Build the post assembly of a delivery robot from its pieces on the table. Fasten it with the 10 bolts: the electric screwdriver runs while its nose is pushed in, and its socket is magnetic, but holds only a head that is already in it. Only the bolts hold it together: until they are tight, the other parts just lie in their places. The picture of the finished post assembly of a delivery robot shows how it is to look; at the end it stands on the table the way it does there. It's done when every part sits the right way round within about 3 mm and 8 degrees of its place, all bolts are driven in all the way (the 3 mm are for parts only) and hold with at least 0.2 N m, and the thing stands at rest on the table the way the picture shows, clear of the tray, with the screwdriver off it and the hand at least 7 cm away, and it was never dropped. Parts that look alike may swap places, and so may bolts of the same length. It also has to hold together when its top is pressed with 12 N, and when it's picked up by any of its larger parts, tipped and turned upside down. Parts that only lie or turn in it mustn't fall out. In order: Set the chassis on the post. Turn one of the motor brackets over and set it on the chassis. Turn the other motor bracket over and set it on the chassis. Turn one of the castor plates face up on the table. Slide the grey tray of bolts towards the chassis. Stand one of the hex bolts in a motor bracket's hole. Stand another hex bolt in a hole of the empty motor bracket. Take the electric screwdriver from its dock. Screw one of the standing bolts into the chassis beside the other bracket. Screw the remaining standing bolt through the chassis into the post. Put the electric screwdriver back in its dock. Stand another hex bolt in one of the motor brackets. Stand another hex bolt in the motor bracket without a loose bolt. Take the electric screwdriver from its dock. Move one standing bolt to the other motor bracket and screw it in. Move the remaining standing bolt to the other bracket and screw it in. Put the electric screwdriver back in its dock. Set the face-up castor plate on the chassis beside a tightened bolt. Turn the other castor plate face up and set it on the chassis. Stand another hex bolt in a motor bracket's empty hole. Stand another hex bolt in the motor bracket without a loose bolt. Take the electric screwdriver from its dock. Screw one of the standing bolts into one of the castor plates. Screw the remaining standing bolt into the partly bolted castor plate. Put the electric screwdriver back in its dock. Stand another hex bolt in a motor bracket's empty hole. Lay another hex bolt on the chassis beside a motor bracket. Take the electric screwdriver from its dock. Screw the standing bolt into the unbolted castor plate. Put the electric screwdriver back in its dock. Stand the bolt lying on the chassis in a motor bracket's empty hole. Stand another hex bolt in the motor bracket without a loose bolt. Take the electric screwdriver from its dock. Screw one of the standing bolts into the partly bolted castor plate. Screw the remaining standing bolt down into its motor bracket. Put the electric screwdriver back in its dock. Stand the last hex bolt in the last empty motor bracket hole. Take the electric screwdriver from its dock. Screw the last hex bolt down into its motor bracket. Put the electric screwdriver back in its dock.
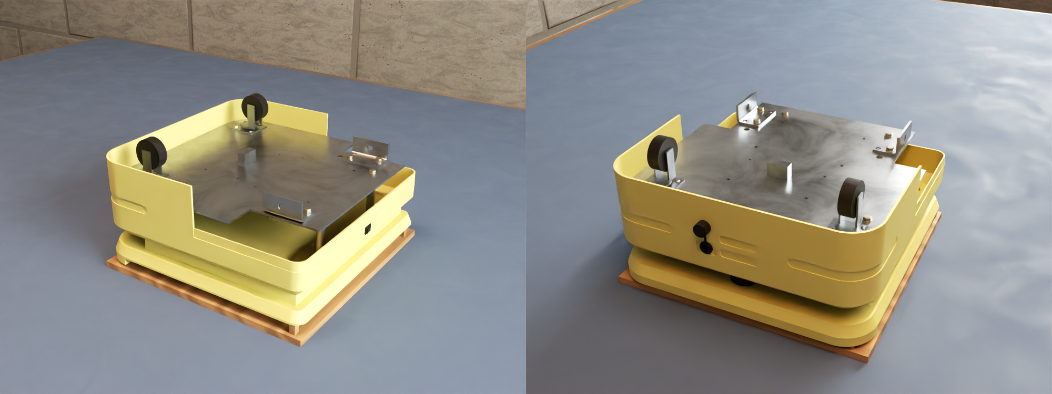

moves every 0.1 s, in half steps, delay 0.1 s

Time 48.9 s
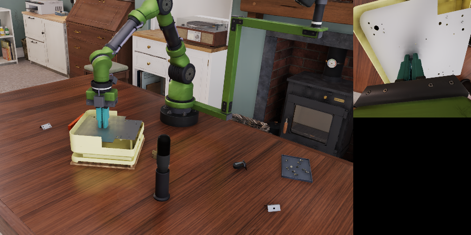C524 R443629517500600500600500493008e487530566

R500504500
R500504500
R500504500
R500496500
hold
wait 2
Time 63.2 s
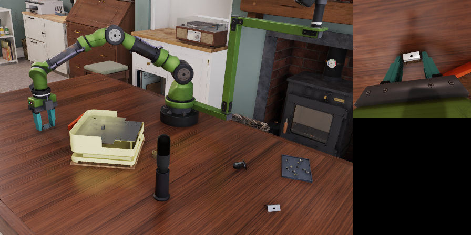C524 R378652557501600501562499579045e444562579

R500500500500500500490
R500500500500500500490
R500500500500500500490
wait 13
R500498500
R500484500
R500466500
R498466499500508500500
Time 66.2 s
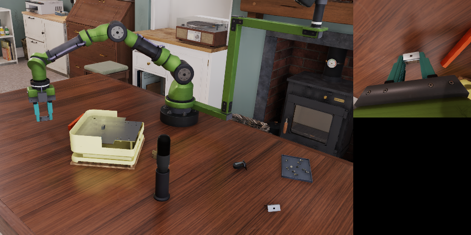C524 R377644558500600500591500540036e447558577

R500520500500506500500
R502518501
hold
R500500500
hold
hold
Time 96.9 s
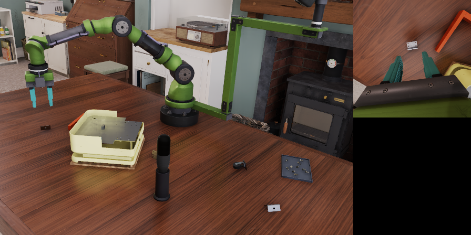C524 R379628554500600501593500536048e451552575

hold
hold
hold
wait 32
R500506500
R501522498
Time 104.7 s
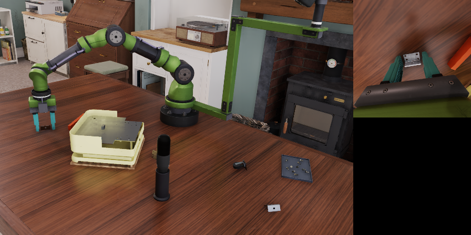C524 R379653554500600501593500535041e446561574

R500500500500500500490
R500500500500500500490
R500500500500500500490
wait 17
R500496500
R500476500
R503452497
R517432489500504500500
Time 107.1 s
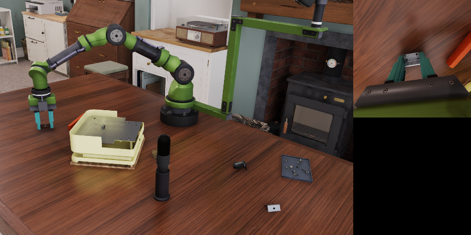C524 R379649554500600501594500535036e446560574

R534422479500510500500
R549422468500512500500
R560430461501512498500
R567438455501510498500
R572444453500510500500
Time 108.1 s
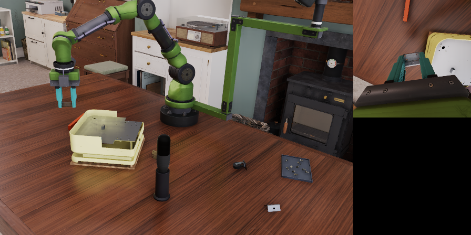C524 R410618533499600501599500517036e472535571

R584478445501510498500
R585484447501512498500
R586488445500512500500
R584492445500510500500
R584498445500510500500
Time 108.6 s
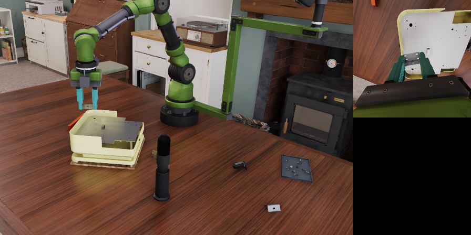C524 R433614518499600501600501507036e484530569

R586504445500510500500
R584508445498510499500
R584516445499512497500
R580522448500512500500
R569532456500510500500
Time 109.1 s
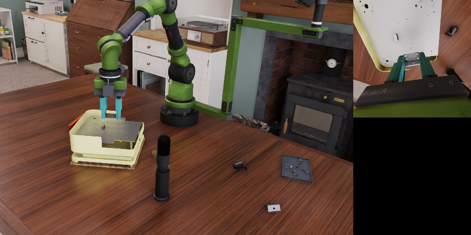C524 R455616503500600501600500497036e491529566

R552540466500508500500
R529540481
R511532494
R501518498498500499500
hold
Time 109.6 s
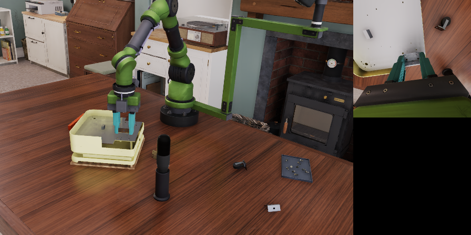C524 R464625498499600501600501492036e492531560

hold
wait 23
R500502500
R500506500
R502508501
R502510501
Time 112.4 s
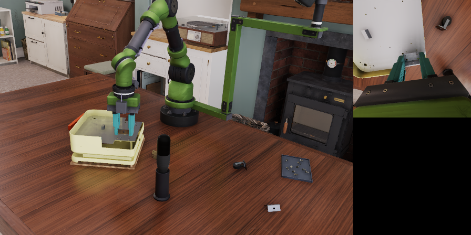C524 R464626497499600501600501492036e492531560

R500510500
R500510500
R500510500
R500510500
R500510500
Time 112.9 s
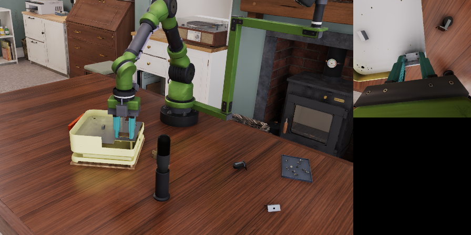C524 R464629498500600501600501492036e491532559

R500508500
R499508502
R499508502
R500508500
R500508500
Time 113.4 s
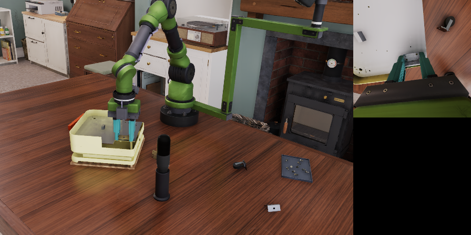C524 R464631498500600500600501492036e491532558

R500500500
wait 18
R500500500500500500514
R500500500500500500508
hold
hold
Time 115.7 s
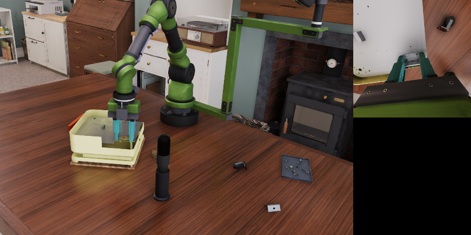C524 R464631498499600500600501492036e491532558

hold
hold
R500496500
R500480500
R500460500500500500504
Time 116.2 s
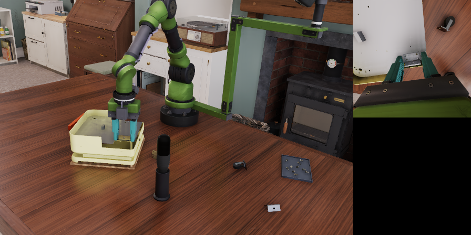C524 R464630498500600501600501492044e491532558

R500448500
R500448500
R500458500
R500470500
hold
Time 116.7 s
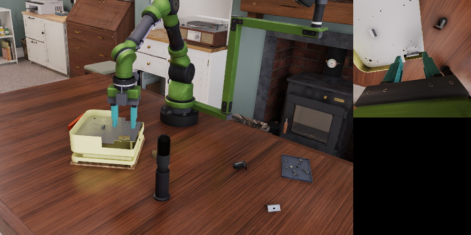C524 R464618498499600500600501492048e493529562

R500496500
hold
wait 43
R505500498
R523500490498498499500
R544502481
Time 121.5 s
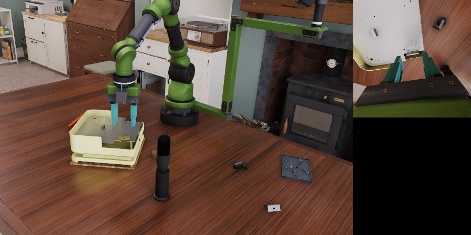C524 R464617498499600501600501492048e494529563

R567502470496496499500
R583504463496494500500
R591504460494494500500
R593504459494494498500
R596504458494494498500
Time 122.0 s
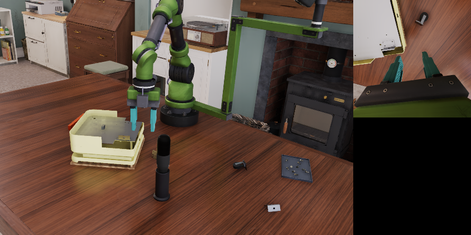C524 R482618489500600497600500496048e498529561

R594502457496494500500
R593504459496494500500
R593504459494494498500
R593504459494494498500
R594504457494492500500
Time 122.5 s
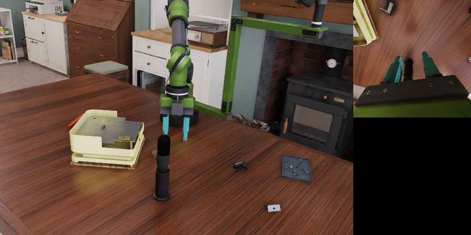C524 R507619478501600493600499502048e504532554

R596504458494492500500
R593504459494494500500
R593504459494494498500
R593504459494494498500
R594506457494494500500
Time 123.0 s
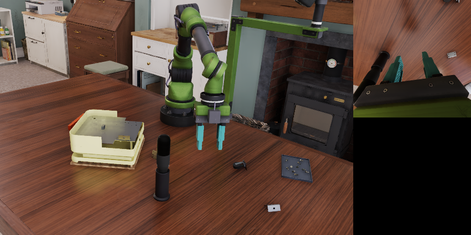C524 R532620467502599488600499508048e512537545

R594506457494494500500
R593508459494494500500
R593508459494494500500
R594510457494494500500
R589512457494494500500
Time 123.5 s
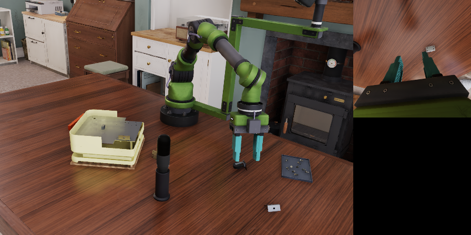C524 R557622456503599483599500514048e525549535

R572522464494494500500
R554532472
R529536479496498499500
R511532489
R500518494
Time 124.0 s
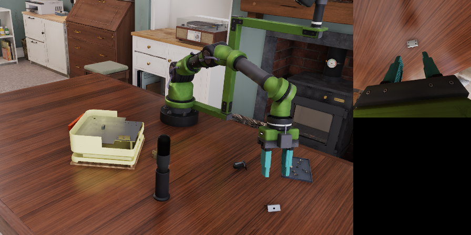C524 R574628447503598480598500517048e536565527

R499506497
hold
hold
hold
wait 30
R500512500
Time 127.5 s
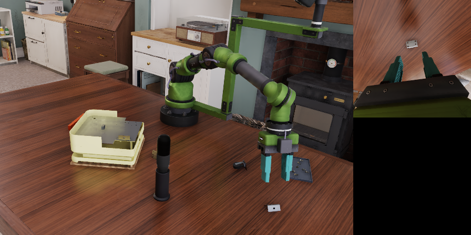C524 R574631446504598479598500517048e536566527

R501530498502498501500
R501548496
R501558496
R502562494
R502560490
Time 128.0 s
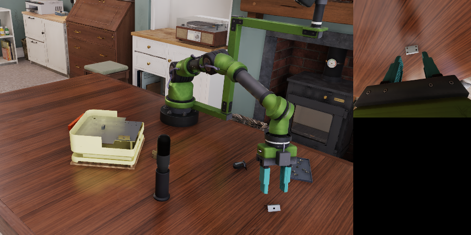C524 R574641446504598480598500518048e537570525

R502550490500498500500
R503538493
R502522494
hold
hold
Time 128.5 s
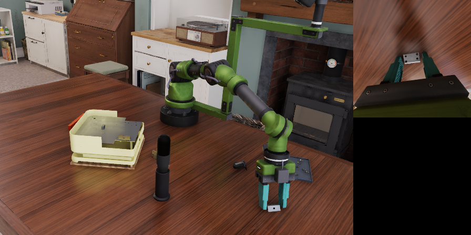C524 R575652444504598480598500519048e538578523

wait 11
R500502500500500500460
R500502500500500500460
R500500500500500500460
hold
hold
R500500500500500500463
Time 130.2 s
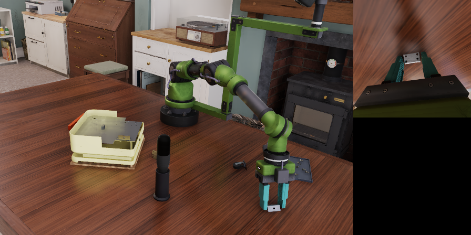C524 R575652444504598480598500519037e538578523

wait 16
R500498500
R499478502
R496454505500502500500
R474452529500506500500
R449466560500510500500
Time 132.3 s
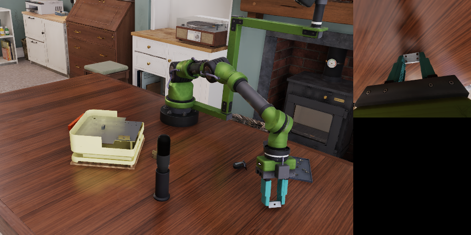C524 R574647444504598480598500519036e538575524

R435478580500512500500
R431486585502512501500
R430492587502514501500
R430496587502514501500
R431496585502512501500
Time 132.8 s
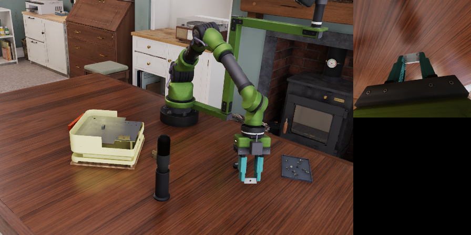C524 R559641463502598479600500508036e526548536

R429498584502512501500
R429500584502514501500
R431502585502514501500
R437506579502512501500
R447514565502510501500
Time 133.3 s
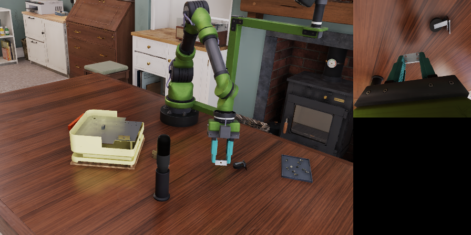C524 R540640486499598479600500497036e518533552

R465524540
R485530516
R499522504500502500500
R502508501
R500502500500500500500
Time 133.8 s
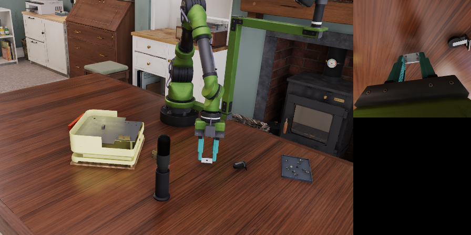C524 R533646495498598480600500492036e517531555

hold
Re512500502
hold
hold
hold
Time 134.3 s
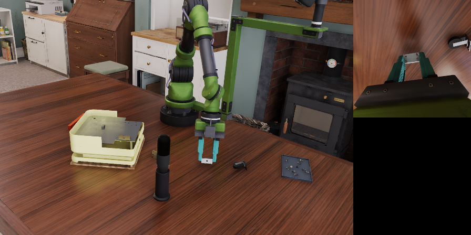C524 R533646495498598480600500492036e518531555

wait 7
R500504500
R500508500
R500510500
R500510500
R500512500
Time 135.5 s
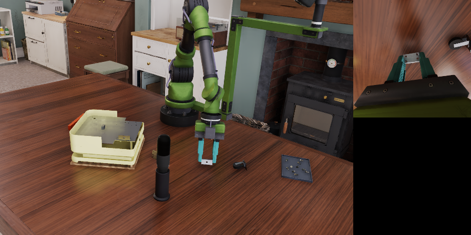C524 R533648495498598480600500491036e519531554

R500512500
R500510500
R500510500500498500500
R500508500
R500506500
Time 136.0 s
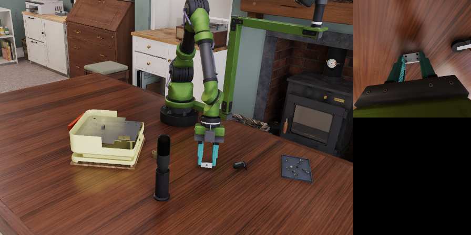C524 R533650495498598480600500492036e519533552

R500506500
R500506500
R500504500
R500500500
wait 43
R500500500500500500515
R500500500500500500508
hold
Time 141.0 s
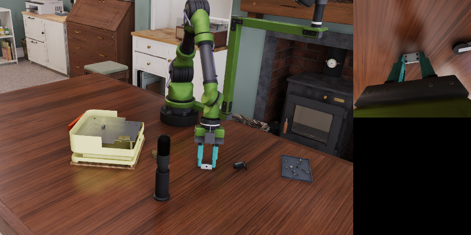C524 R533652495498598480600500492036e520533552

hold
hold
R499484502
R500462504
R500450504504500500500
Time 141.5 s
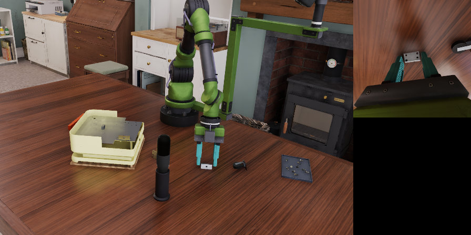C524 R533649496498598480600500492044e519533552

R501456503515500499500
R500464494527500497500
R499468485534500496504
R498470478537500497500
R497472473539500498500
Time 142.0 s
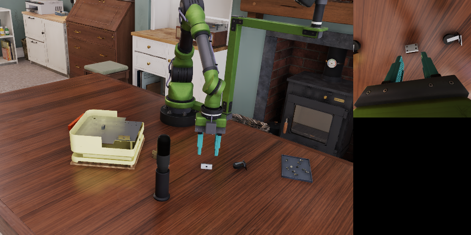C524 R533639494500600500600500492044e515532553

R498476471540500496500
R496478471538500496500
R497478469537500497500
R497478469539500498500
R498482467539500498500
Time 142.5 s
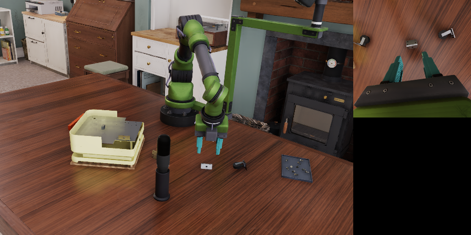C524 R532632486503594534600499493048e514544537

R496484466537502497500
R498492478533502498500
R501504492527500497500
R504518506518500498500
R502526516508500501500
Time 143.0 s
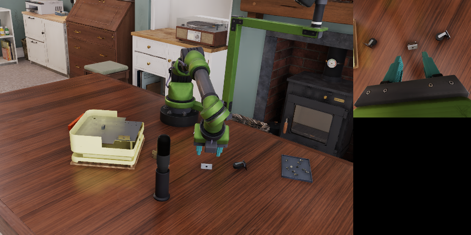C524 R531630480506580560600499492048e517568522

R502520518
R501508509
hold
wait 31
R500506504
R501520515
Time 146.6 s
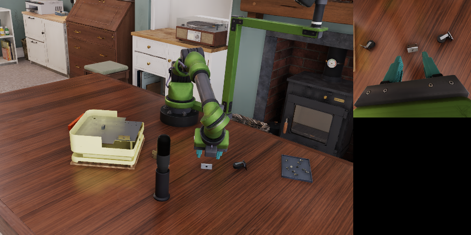C524 R532633483505579562600500492048e517568521

R503534527
R504542534
R503548537
R503548537
R503544536
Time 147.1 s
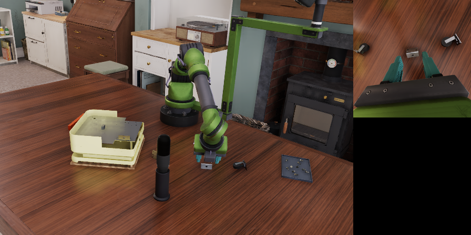C524 R532642490505579562600500492048e516564523

R503534527
R500522517
hold
hold
hold
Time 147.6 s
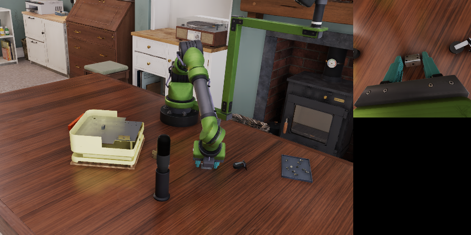C524 R533650496505579562600500492048e515563524

R500500500
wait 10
R500500500500500500460
R500500500500500500460
R500500500500500500460
R500500500500500500460
R500500500500500500490
R500500500500500500490
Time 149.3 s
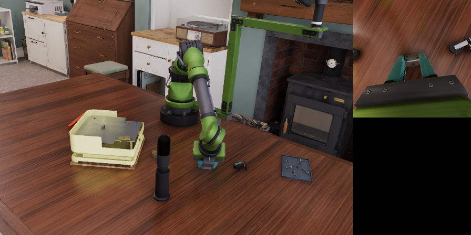C524 R533650496505579562600500492036e515563524

R500500500500500500490
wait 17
R500496500
R500480500
R500462500
R501466498490502503500
R499480497480502507500
R500488496472502511500
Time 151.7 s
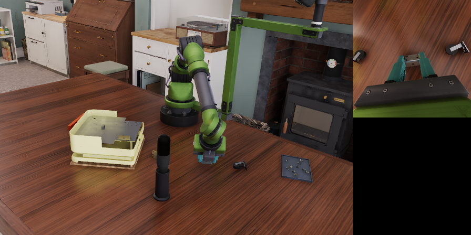C524 R533645496505580559600500491036e515558526

R500488496468504511500
R500486496466504510500
R499486497467504509500
R499486497467504509500
R500486500464504510500
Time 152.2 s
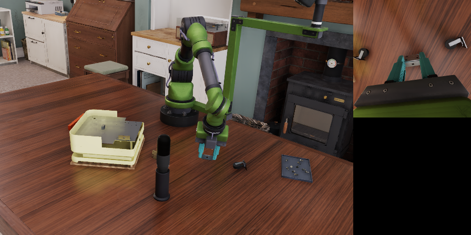C524 R532641495498594534599507487036e517544538

R502486501464504510500
R501486503467504509500
R500488504467504509500
R500490504465504508500
R502494507465504508500
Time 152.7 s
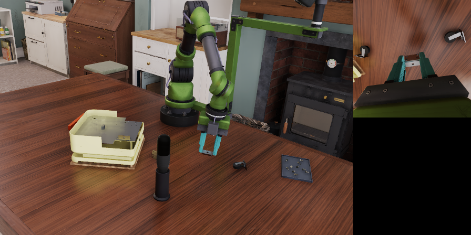C524 R533638495491600503598510481036e519533552

R502496507465506508500
R503498508465506508500
R503500508466504506500
R502504507466504506500
R500508504466504506500
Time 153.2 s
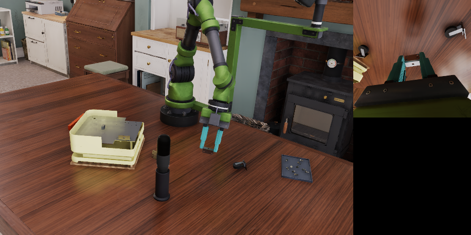C524 R533637497483595472596509474036e523527564

R501510503464506505500
R502510501464506505500
R500510500464504505500
R501510496464502503500
R502510494467502502500
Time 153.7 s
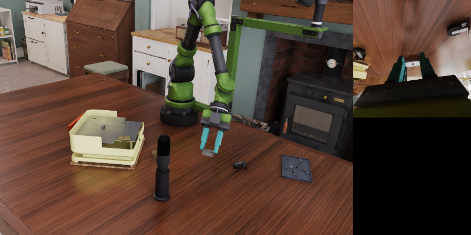C524 R533640498477580444595505468036e524528564

R502508494473502503500
R501514496485502501500
R501522498494500500500
R500516500
hold
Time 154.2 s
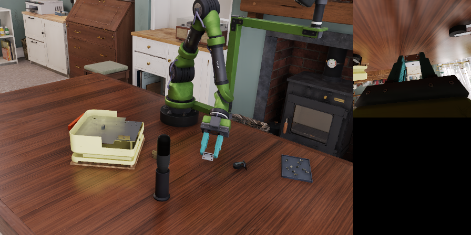C524 R534643497475567431594500466036e528532556

R500500500
hold
Re492502493
hold
hold
hold
